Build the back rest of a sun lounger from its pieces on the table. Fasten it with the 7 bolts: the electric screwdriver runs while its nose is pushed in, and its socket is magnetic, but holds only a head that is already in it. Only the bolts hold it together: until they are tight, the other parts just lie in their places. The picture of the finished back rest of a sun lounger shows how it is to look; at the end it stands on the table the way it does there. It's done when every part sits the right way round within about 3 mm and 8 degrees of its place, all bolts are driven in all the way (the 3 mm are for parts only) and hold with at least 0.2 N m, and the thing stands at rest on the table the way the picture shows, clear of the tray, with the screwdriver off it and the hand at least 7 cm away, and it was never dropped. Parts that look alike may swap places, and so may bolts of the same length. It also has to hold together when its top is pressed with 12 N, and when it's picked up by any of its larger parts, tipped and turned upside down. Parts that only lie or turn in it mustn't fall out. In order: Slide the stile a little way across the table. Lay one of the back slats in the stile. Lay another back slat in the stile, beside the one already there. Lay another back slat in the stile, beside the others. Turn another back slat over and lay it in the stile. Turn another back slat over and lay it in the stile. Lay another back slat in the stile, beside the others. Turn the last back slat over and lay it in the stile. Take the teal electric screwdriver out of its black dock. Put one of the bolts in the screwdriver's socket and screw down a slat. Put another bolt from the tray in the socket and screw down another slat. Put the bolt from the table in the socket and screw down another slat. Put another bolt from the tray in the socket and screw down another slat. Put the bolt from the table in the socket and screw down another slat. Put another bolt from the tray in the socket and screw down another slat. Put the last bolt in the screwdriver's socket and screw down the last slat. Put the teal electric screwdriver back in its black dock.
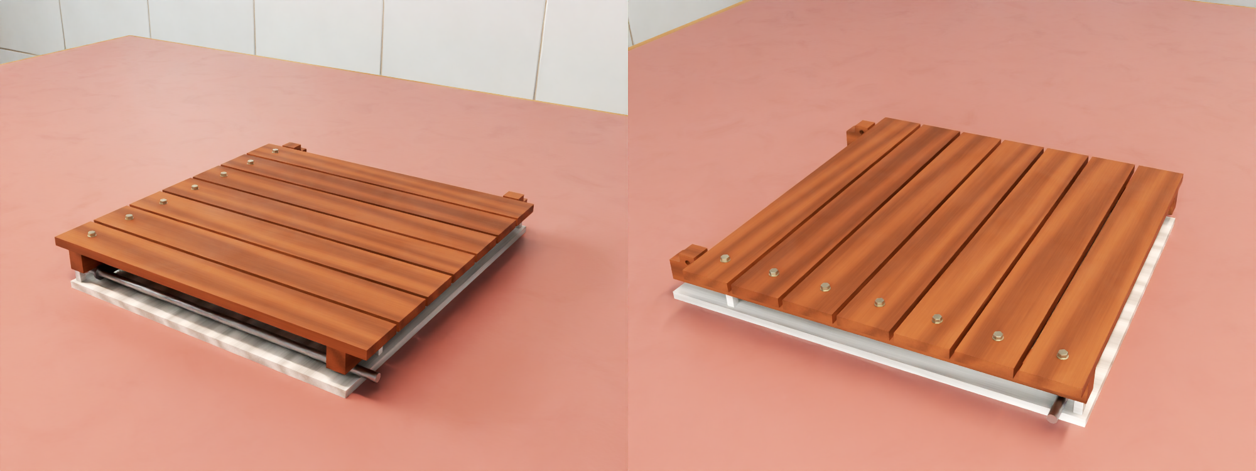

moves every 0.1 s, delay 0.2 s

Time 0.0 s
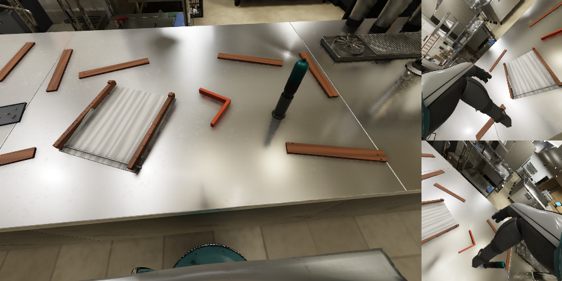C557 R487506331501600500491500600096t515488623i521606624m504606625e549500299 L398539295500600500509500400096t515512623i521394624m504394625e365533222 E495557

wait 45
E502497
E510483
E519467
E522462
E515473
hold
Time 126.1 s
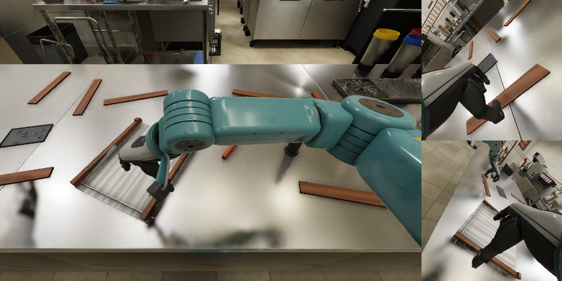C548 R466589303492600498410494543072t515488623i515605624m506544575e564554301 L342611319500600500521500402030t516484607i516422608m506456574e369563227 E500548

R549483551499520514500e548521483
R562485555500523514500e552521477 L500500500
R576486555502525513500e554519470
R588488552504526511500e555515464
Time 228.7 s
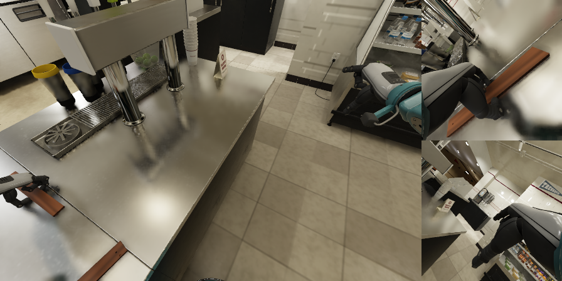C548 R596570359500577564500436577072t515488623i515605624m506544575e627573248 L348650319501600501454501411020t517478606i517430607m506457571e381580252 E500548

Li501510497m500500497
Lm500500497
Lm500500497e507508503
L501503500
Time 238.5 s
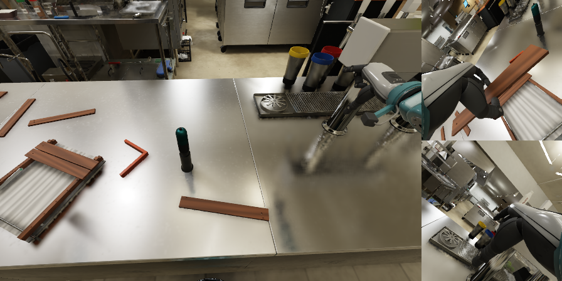C548 R596570359501577564500436577072t515488623i515605624m506544575e627572248 L348577319500600501454501411020t516478607i517430608m506455563e370560247 E500548

hold
hold
hold
hold
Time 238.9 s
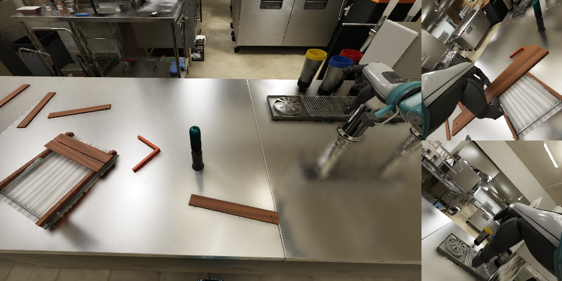C548 R596570359501577564500436577072t515488623i515605624m506544575e627572248 L348577319500600500454501411020t516478607i517430608m506455563e370560247 E500548

hold
hold
hold
hold
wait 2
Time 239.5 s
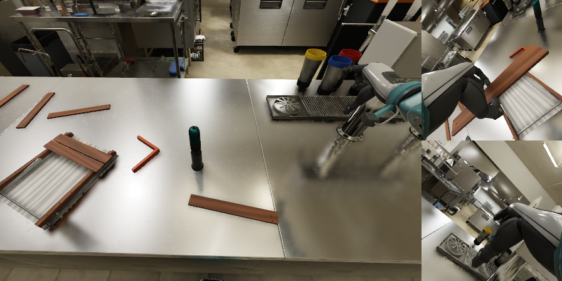C548 R596570359500577564500436577072t515488623i515605624m506544575e627572248 L348577319500600500454500411020t516478607i517430608m506455563e370560247 E500548

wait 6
L501503501
L503507503501500500500
L505515507502499499500
L507522510502499499500
L510530513502499499500
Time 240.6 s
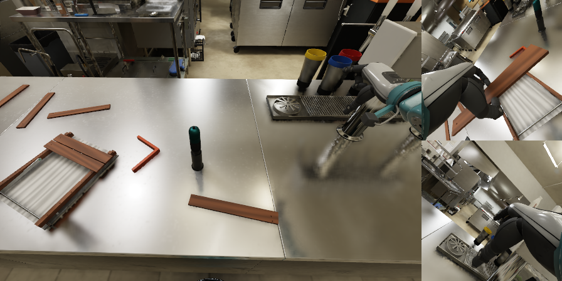C548 R596570359500577564500436577072t515488623i515605624m506544575e627572248 L349579320500600501454501411020t516478607i517430608m506455563e370561247 E500548

L512536516503499499500
L514541518504499498500
L514543519504499498500
L515544520504498498500
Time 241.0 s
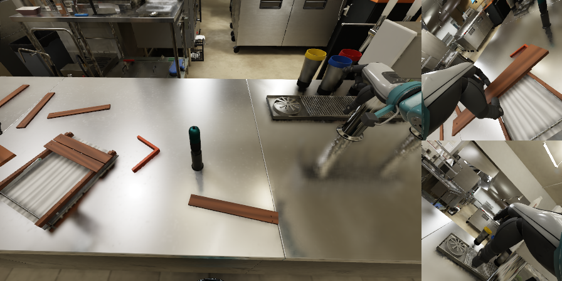C548 R596570359500577564500436577072t515488623i515605624m506544575e627572248 L353593326502600505455505411020t516478607i517430608m506455563e373569247 E500548

L515545520504498499500
L515544519504499499500
L513542518504499499500
L512538517504498499500
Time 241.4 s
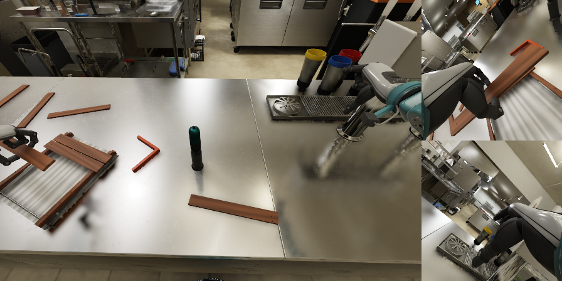C548 R596570359500577564500436577072t515488623i515605624m506544575e627572248 L360612335505599510458512410020t516478607i517430608m506455563e379579250 E500548

L511532514504499499500
L508524511503499499500
L505517508
L503510505
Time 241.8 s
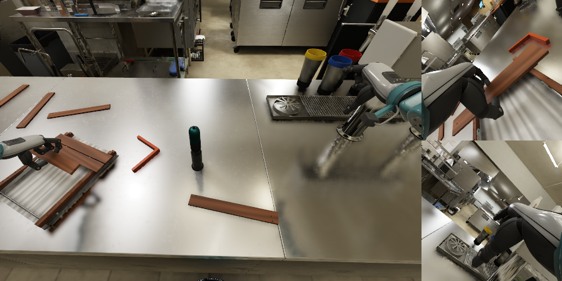C548 R596570359500577564500436577072t515488623i515605624m506544575e627572248 L365627342507598516459517410020t516478607i517430608m506455563e386586253 E500548

L501504502
hold
hold
hold
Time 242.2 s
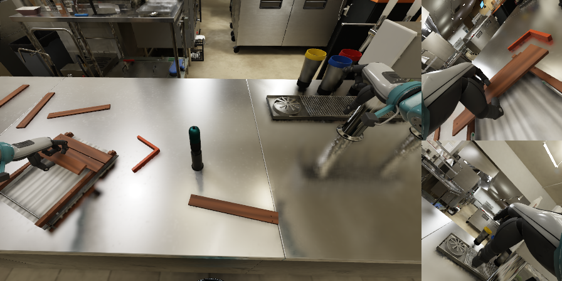C548 R596570359500577564500436577072t515488623i515605624m506544575e627572248 L366631344507598517460518410020t516478607i517430608m506455563e388587256 E500548

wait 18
Lt499491497
hold
hold
hold
Lt501491497
